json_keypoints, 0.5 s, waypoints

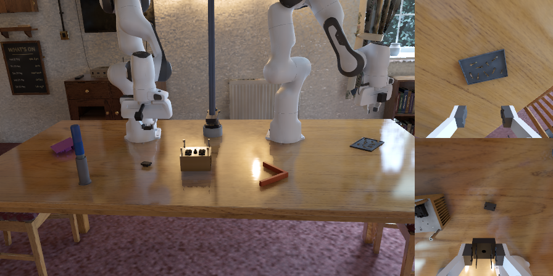R 403 -218 177, 0 -1 -100, -3 -100 1, 28. L 144 719 166, 0 0 -100, -59 81 0, 46. Camera 1678 177 585, -93 -12 -34, -11 99 -4
{"right": {"points": [402.8, -216.2, 297.2, 403.8, -193.7, 176.9, 402.5, -241.6, 177.5]}, "left": {"points": [143.8, 718.9, 285.8, 124.5, 745.5, 165.8, 163.4, 692.2, 165.8]}}

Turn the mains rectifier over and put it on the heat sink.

{"right": {"points": [383.7, -105.5, 276.8, 383.2, -95.7, 156.8, 383.9, -115.8, 156.9]}, "left": {"points": [143.8, 718.9, 285.8, 124.5, 745.4, 165.7, 163.4, 692.1, 165.8]}}
